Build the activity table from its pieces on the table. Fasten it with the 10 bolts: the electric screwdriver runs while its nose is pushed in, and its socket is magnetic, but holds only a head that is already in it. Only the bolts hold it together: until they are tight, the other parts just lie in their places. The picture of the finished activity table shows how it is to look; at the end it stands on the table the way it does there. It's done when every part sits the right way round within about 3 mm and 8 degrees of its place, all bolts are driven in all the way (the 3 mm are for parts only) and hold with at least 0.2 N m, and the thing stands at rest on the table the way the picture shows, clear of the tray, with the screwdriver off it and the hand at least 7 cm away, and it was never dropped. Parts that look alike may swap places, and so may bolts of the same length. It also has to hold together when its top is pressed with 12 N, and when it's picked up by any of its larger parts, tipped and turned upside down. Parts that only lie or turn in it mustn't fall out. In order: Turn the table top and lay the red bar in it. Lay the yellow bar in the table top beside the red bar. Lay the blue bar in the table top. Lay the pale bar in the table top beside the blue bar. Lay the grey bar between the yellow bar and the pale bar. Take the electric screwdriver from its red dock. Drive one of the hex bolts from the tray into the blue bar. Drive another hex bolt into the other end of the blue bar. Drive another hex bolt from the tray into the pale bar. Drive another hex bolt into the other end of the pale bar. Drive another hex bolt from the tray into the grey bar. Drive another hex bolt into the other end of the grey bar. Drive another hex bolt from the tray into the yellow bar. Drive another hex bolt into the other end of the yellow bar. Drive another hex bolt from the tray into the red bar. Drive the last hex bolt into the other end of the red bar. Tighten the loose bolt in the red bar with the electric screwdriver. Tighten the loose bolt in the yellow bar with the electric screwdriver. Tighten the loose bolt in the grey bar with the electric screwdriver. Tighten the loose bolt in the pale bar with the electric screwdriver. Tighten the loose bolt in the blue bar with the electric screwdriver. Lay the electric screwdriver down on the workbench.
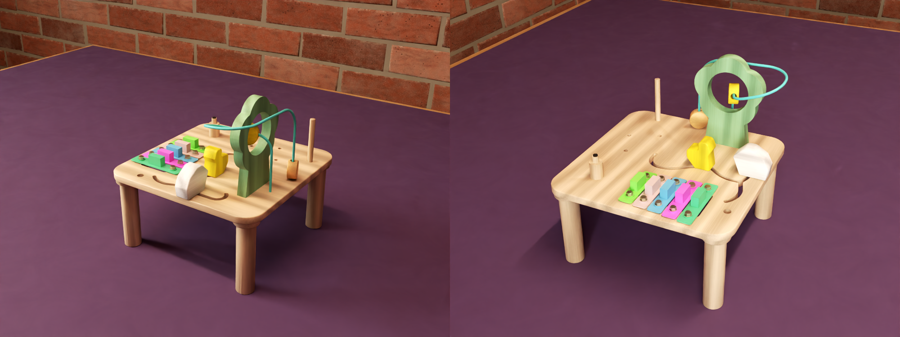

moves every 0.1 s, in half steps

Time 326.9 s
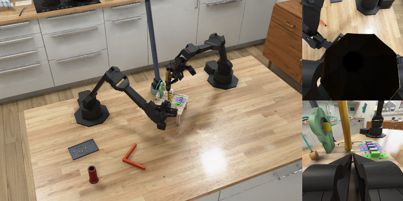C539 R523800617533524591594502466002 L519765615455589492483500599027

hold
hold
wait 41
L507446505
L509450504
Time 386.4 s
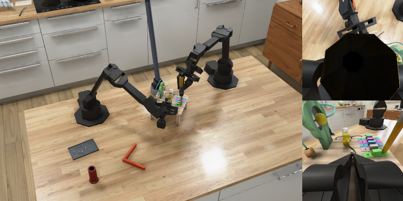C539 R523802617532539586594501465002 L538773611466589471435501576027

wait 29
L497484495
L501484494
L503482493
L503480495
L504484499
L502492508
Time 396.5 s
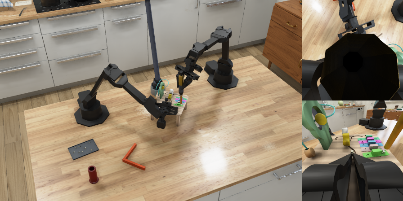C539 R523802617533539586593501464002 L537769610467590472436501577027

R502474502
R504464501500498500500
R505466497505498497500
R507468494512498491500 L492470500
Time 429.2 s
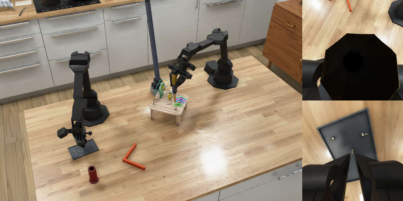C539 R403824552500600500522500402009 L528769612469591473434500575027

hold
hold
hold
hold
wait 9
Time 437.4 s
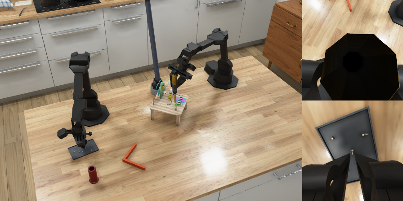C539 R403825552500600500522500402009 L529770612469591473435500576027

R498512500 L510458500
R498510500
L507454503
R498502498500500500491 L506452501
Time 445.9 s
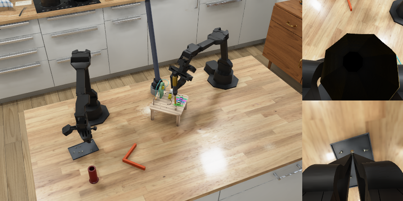C539 R413819557508600503527501404002 L529772612468591472434500575027

R618470557509478476500
R625466559511476473500
R629464559510476471500
R630462556512476471500
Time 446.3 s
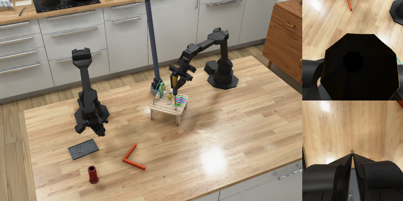C539 R432816566520597512538504408002 L529772612468591472434500575027

R629464561514476470500
R630464563516474470500
R631462560516472470500
R633462558516472470500
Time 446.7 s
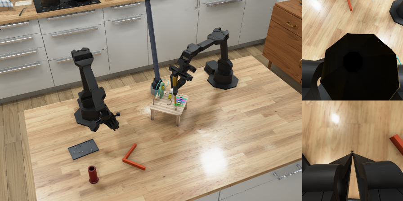C539 R451812577531591526551507414002 L529772612468591472434500575027

R633462560518472470500
R634462562520472469500
R632462564520472469500
R632460564520472471500
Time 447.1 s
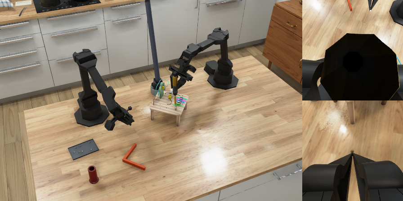C539 R470807588539582542565508424002 L529772612468591472434500575027

R632460566522470471500
R633458568522470471500
R632458566524468470500
R632456564524468470500
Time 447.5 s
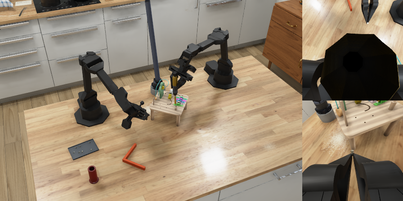C539 R489803599541570558577508437002 L529772612468591472434500575027

R632456562526468470500
R630456563526468470500
R626456563527470472500
R618456563525470472500
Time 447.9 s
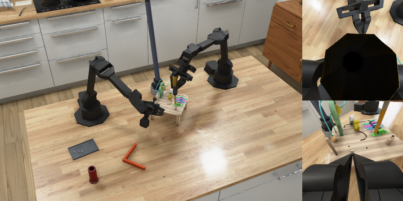C539 R508799608538555575587506451002 L529772612468591472434500575027

R606458555523474475500
R590460547520476477500
R568466533515484483500
R547472521512488487500
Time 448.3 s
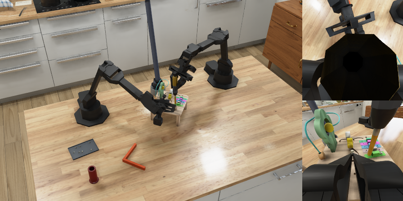C539 R521796615533543584593503462002 L529772612468591472434500575027

R528484515
R515494511
R510502510
R508506511
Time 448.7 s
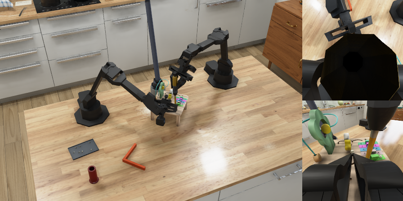C539 R523797617532541586593502464002 L529772612468591472434500575027

R508508511
R506508509
R504504509
R504500507
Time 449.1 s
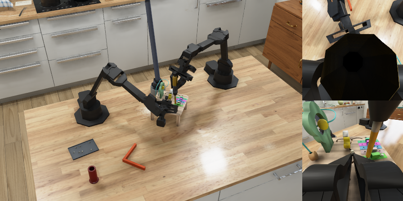C539 R523799617532541585593502464002 L529772612468591472434500575027

hold
hold
hold
hold
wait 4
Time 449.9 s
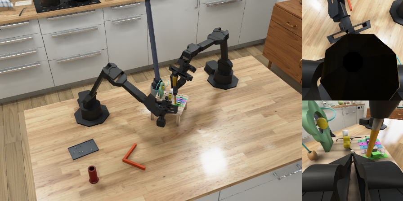C539 R523800617532541585593502464002 L529772612468591472434500575027

hold
hold
hold
hold
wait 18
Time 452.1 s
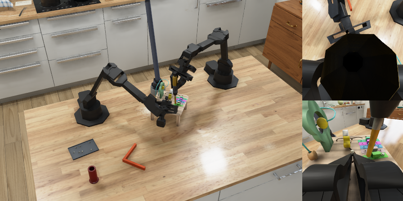C539 R523800617532541585593502464002 L529772612468591472434500575027

hold
hold
hold
hold
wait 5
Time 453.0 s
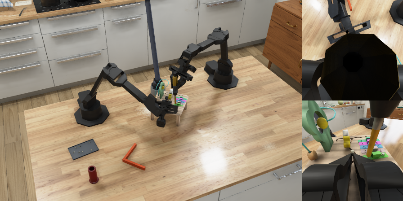C539 R523800618532541586593502464002 L529772612468591472434500575027

hold
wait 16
L502458502
L503456504
L503452505
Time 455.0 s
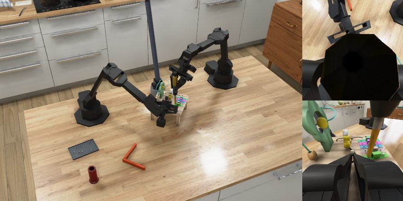C539 R523800618532541586593502464002 L529772612468591472434500575027

L500452508
L498450511
L498452511
L498454511
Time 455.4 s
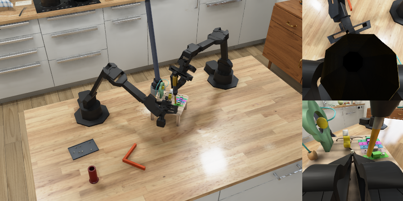C539 R523800618532541586593502464002 L529772612468591472434500575027

hold
L499456513
L500458510
L500460510
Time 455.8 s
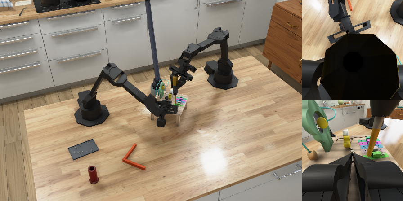C539 R523800618532541586593502464002 L529772612468591472434500575027

L498462509
hold
hold
hold
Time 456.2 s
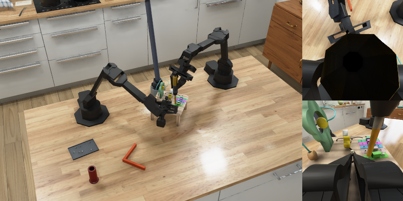C539 R523800618532541586593502464002 L529772612468590472434500575027

hold
hold
hold
hold
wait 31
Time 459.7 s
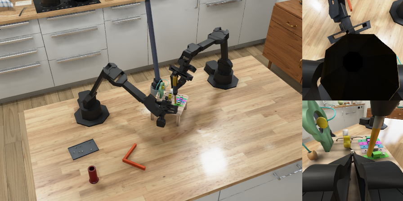C539 R523800618532541586593502464002 L529772613468590472434500575027

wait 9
L500460508
L500458510
hold
L500460510
L498462511
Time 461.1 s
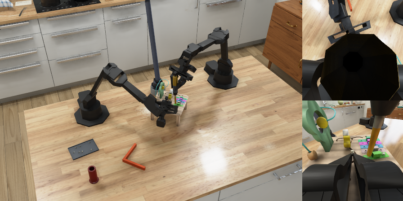C539 R523800618532541586593502464002 L529772613468590472434500575027

L498464509
L499466506
hold
L499468506
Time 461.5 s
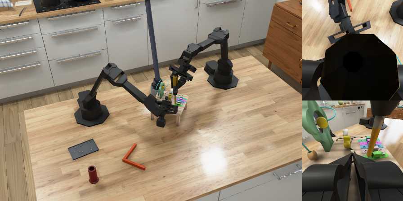C539 R523800618532541586593502464002 L529772613468590471434500575027

L499470506495502505500
hold
hold
hold
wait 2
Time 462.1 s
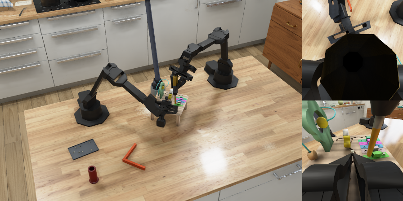C539 R523800618532541586593502464002 L529772613468590471434500575027

hold
hold
hold
hold
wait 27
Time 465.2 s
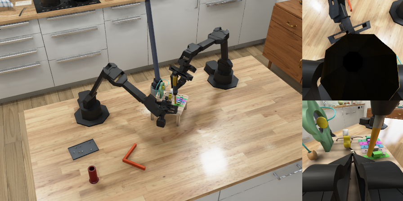C539 R523800618532541586593502464002 L529772613468590471434500575027

hold
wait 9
L501468504
L499466504
L497466505
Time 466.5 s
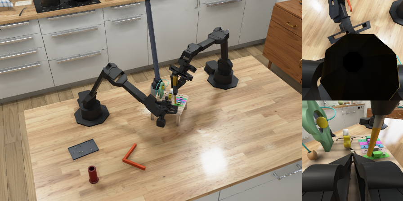C539 R523800618532541586593502464002 L529772613468590471434501576027

L495466505
hold
hold
hold
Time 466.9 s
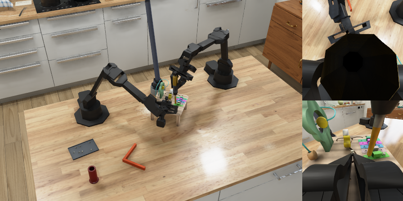C539 R523800618532541586593502464002 L529772613468590472434500576027

L495468505
L497470505
L497470507
L497472507
hold
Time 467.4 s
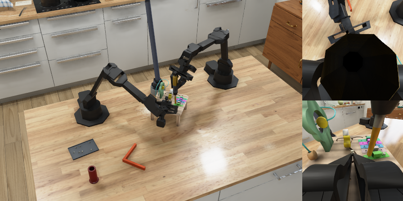C539 R523800618532541586593502464002 L529772613468590471434501576027

L499472506
hold
hold
hold
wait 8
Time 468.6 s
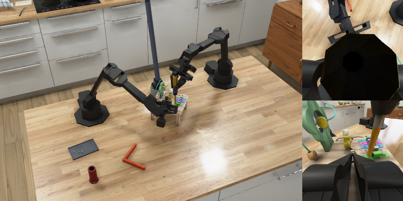C539 R523800618532541586593502464002 L529772613468590471434501576027

hold
hold
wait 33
L499472504
L497470505
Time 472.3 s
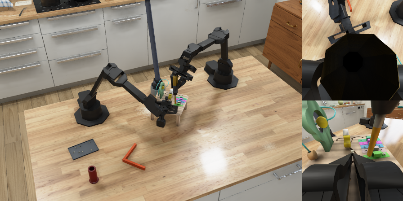C539 R523800618532541586593502464002 L529772613468590471434501576027

L496470503
L495470503
L495468503
hold
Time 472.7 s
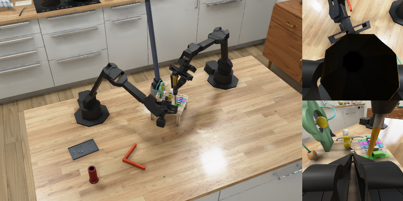C539 R523800618532541586593502464002 L529772613468590471435500576027

L496468501
L498468500
hold
hold
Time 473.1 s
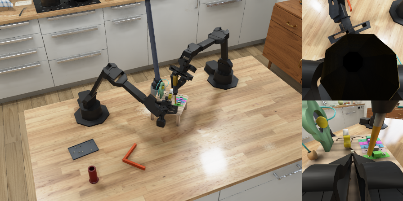C539 R523800618532541586593502464002 L530772613468590472435500576027

L498472500
L498474502
hold
L498476502
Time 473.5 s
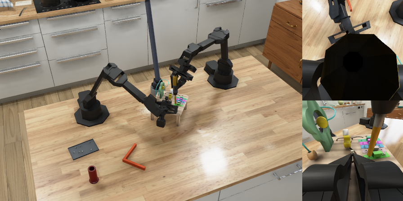C539 R523800618532541586593502464002 L529772613468590471435501576027

hold
hold
hold
hold
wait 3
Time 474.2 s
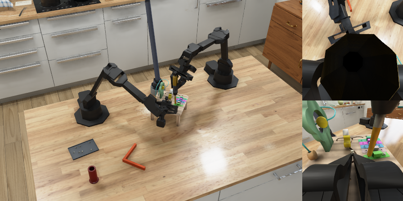C539 R523800618532541586593503464002 L529772613468590471435501576027

hold
hold
hold
hold
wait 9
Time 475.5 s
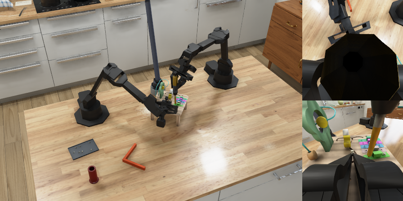C539 R523800618532541586593503464002 L529772613468590471435501576027

hold
hold
hold
hold
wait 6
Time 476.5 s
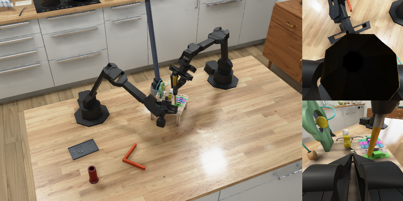C539 R523801618532541586593503464002 L529772613467590471435501576027

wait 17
L498474502
hold
L498472502
L498470502
L496470503
